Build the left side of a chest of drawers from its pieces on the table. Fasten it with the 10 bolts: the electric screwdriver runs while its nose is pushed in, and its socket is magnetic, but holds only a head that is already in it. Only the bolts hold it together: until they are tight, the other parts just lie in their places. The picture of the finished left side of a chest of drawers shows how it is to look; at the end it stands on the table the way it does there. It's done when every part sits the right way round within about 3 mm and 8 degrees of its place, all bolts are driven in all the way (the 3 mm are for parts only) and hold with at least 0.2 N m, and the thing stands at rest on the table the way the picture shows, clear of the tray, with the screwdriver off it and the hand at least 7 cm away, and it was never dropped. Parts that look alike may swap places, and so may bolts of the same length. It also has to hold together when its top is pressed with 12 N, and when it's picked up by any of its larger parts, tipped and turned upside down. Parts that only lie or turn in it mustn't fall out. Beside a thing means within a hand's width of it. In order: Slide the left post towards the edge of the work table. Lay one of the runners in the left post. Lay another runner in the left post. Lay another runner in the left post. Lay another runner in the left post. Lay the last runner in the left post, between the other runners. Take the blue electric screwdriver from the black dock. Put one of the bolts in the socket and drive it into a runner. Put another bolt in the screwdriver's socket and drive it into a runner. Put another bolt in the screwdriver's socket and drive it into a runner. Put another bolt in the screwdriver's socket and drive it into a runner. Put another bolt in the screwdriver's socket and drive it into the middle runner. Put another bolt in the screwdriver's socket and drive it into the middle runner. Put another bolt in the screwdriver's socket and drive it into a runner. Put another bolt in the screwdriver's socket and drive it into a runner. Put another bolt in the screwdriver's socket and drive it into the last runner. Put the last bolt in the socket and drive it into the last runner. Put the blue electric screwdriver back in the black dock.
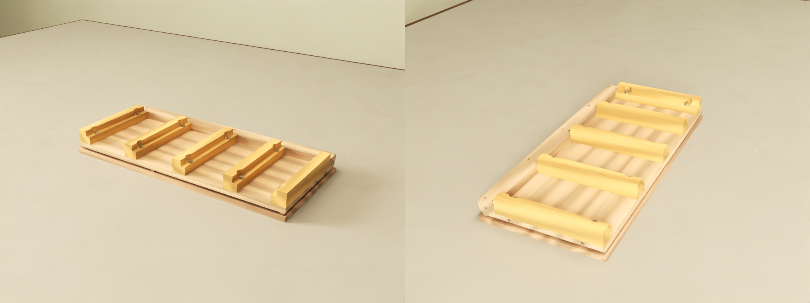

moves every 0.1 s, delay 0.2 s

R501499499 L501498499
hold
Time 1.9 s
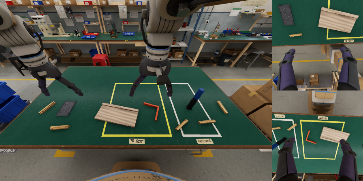C545 R517565307501600499400501500126t500426646i500574647e565487275 L422575316500600499600500501126t500575646i500426647e393500271 E500545

L501499498
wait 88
E505502
E526509
E558519
E591529
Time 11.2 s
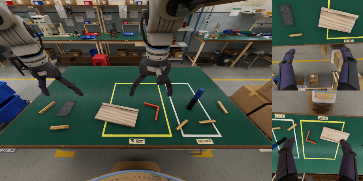C546 R518565307501600499400501501126t500426646i500574647e565487275 L423575317500600499600500500126t500575646i500426647e393500272 E501545

E610536
R501499498 E611536
E594531
E560520
hold
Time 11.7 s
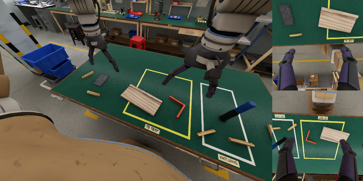C555 R555561292500600499413501548126t500426646i500574647e581483241 L476571346500600499588500452126t500575646i500426647e429496321 E529554

hold
hold
hold
hold
hold
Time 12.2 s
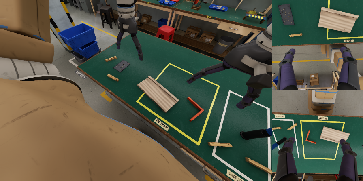C558 R564560284500600499421501561126t500426646i500574647e582482230 L495570349499600499579500439126t500575646i500426647e444495332 E538557

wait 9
E499500
E485500
E460500
E428500
E396500
E370500
E354500
E348500
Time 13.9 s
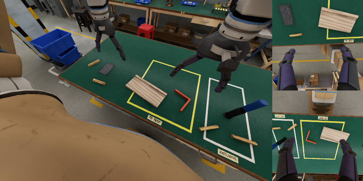C558 R543560300500600499405501533126t500426646i500574647e578482255 L456570340500600499595500468126t500575646i500426647e414495308 E519557

E351500
E364500
E389500
E422500
hold
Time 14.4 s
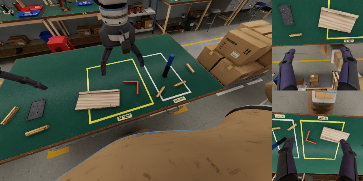C558 R481560308501600499410501456126t500426646i500574647e537482300 L391570274500600499590500544126t500575646i500426647e384495221 E474557

hold
hold
hold
hold
hold
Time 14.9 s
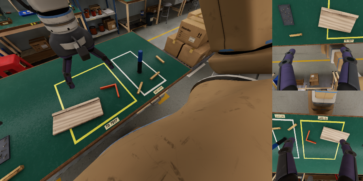C558 R465560301501600500421501438126t500426646i500574647e522482305 L384570250501600499578500562126t500575646i500426647e388495196 E462557

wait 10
E504500
E523500
E554500
E587500
E609500
E613500
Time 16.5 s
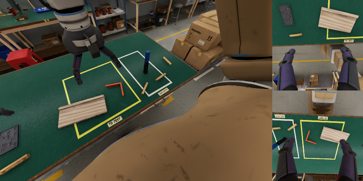C558 R479560307501600499411501454126t500426646i500574647e535482301 L390570271501600499589500546126t500575646i500426647e384495218 E473557

E597500
E565500
hold
hold
hold
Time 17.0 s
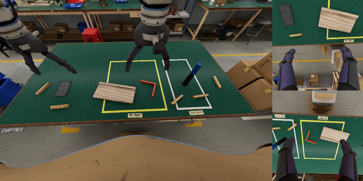C558 R516560310501600499400501498126t500426646i500574647e564482279 L421570317500600499600500502126t500575646i500426647e392495272 E499557

hold
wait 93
R501503498e500509505 L501502499
R501510498e500520510 L501509499
R502517499e500528511 L501517499e501519502
R502522499e500534511 L501522499e501524502
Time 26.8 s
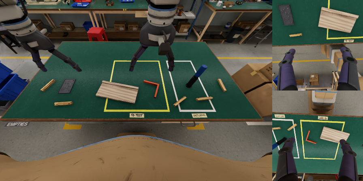C558 R517560309501600499400501500126t500426646i500574647e565485280 L422570319500600499600500501126t500575646i500426647e393496274 E500557

R501527499e499539511 L501527498e501529502
R501531499e498542510 L502530498e501532502
R501531499e498541506 L502530499e502533501
R501531498e498540501 L501530499e503535500
R502527498e498535497 L501527498e504533499
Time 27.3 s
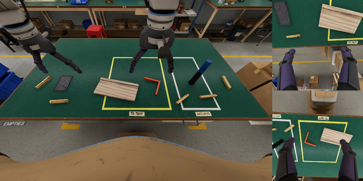C558 R517563309501600499400501500126t500426646i500574647e566492286 L422573318500600499600500501126t500575646i500426647e391499275 E500557

R502523498e498531494 L501522498e505529497
R501516498e498525492 L501515499e506523496
R501510498e497518492 L501509498e506516496
Re497510493
L501498499
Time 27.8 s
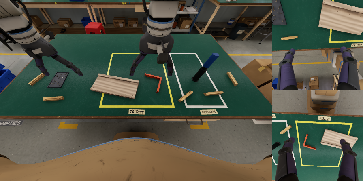C558 R517563307501600499400501500126t500426646i500574647e566491285 L422573316500600499600500501126t500575646i500426647e391498273 E500557

hold
hold
hold
hold
hold
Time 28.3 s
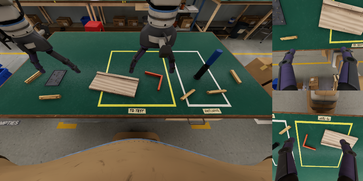C558 R517560307501600499400501500126t500426646i500574647e566488283 L422570316500600499600500501126t500575646i500426647e392496272 E500557

hold
Rt500499499i500501499
Rt500493496i500508496
Rt500483490i500518491
Rt500477484i500524485
Rt500480484i500521485
hold
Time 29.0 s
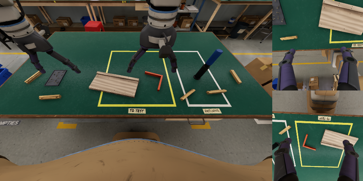C558 R517560307501600499400501500126t500410637i500589639e566488283 L422570316500600499600500501126t500575646i500426647e392496272 E500557

hold
Rt500499499
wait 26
R505501500500498500500 L503500499500496500500e504497500
R509504502500495500500t500501500i500499500e507500500 L504502499500491500500e505494499
R515509505500490500500t500501501i500499500e512497499 L507505499500484501500e507494501
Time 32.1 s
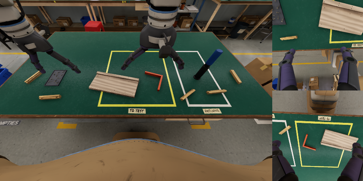C558 R518560307501600499400501499126t500398626i500601630e567489284 L422570316500600499600500502126t500575646i500426647e392495272 E500557

R520513508500486500500t500503503i500499501e516496498 L510508500500476500500e508495503
R528518511500481501500t500502502e520496497 L513511501500468500500
R535522514500477501500t500503503i500499501 L514513501501460500500
R538525515500475500500t500501500i500495503 L516515501501456500500
R538527516501473500500t500504503i500490506 L517516501500455500500
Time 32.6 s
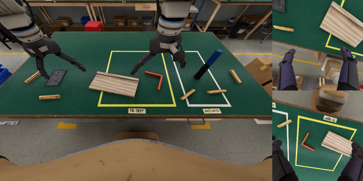C558 R528568312501600499404500473126t500401629i500599631e577487283 L427575317500600499590501545126t500575646i500426647e395495275 E500557

R539528517501472500500t500506504i500488507 L517515501500454500500e509509514
R539528517500473500500t500505503i500492504 L516513500501455500500e511502510
R539528517500472500500t500502502i500503498 L514512499500453500500
R537527516501472500500t500501502i500504497e521522509 L512510501500454500500e508508510
R537527517501473500500t500499499i500499500e524529511 L510510501500453500500
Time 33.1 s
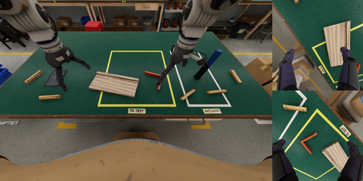C558 R549584322500600499429499429126t500407633i500587638e589494287 L435584317500600499525501597126t500575646i500426647e399499281 E500557

R536525516501475500500t500502501i500491505e522530510 L509510500501454500500
R531521513501479500500t500505503i500488507 L509509500501456500500
R524517511501483499500i500489505e510520506 L508508499500457499500
R517511508501487499500t500504502i500493503 L507506499500462499500e506503505
R510507504501492500500t500498499i500510494 L505505499500469500500
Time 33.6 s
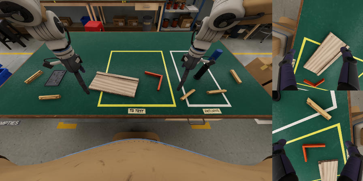C558 R567598330500600499468499405126t500410635i500582641e599507290 L440590317500600500443500582126t500575646i500426647e401504285 E500557

R505502501501496500500t500497499 L504502499500479500500e505500503
L502501499500487500500
Ri500505498 L501500499500493500500
hold
hold
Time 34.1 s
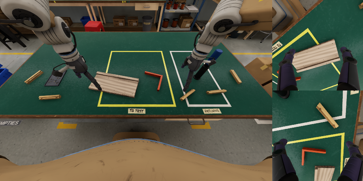C558 R571601332500600500479500402126t500409635i500589636e601509291 L443592317500600500413500550126t500575646i500426647e403504287 E500557

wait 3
L500499499
R500499499 B500502500
B501509500
B501518500
B502527500
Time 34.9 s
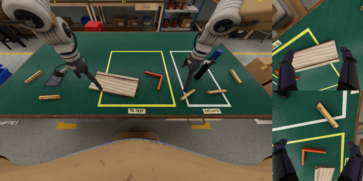C558 R571601333500600500478500402126t500409635i500591636e599509291 L443592317500600500413500549126t500575646i500426647e402504287 E500557

B502536500
B503544500
B504552500
B504556500
B504561500
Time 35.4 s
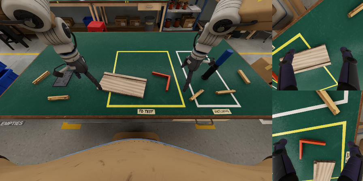C558 R570601333500600500478500402126t500409635i500591636e597509291 L443592317500600500413500549126t500575646i500426647e399504287 E500557

B504566500
B504569499
B504570499
B504568500
B505567500
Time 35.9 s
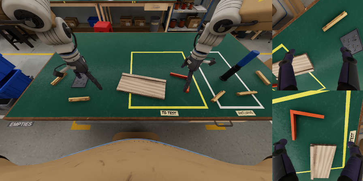C558 R571601332500600500478500402126t500409635i500591636e597509291 L443592317500600500413501549126t500575646i500426647e400504287 E500557

B505564500
B504557500
B503551500
B502545500
B502538500
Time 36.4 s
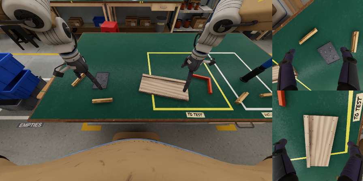C558 R571601332500600500478500402126t500409635i500591636e599509291 L444593317501600499413501549126t500575646i500426647e401504287 E500557

B502528500
B501519500
B501509500
hold
hold
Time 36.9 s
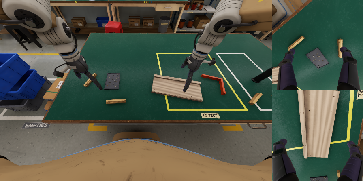C558 R571601332500600500478500402126t500409635i500591636e602509291 L444593317501600500413501549126t500575646i500426647e404504287 E500557

hold
hold
hold
hold
hold
